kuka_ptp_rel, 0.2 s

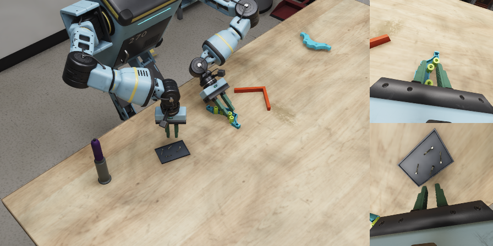R joints 137 41 -124 104 96 -65 -77, 510 -228 40, 0 0 -100, -71 -71 0, 20. L joints 116 13 -113 105 23 -82 -69, 574 14 42, 81 0 -58, 0 -100 0, 25. Torso joints 348. Base. Camera 1423 -960 1251, -54 47 -70, 68 73 -4

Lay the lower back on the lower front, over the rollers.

L: PTP_REL {A1 0.98, A2 0.65, A3 1.71, A4 0.90, A5 3.10, A6 -2.54, A7 0.02}
